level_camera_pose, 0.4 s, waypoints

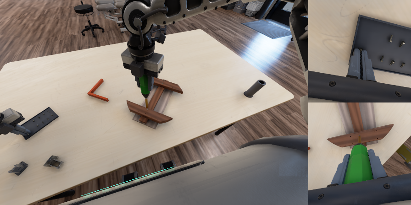R -33 290 279, 0 100 0, 92 0 -40, 33. L -591 491 177, 0 100 0, 59 0 81, 2. Base. Head -15 55. Camera 506, 0 82 57, 100 0 0
R492572320500600500592500460033 L352623294500600500559500581002 B500500500 E500500

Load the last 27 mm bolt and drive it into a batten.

R492575320500600500592500460000 L352617294500600500559500581000
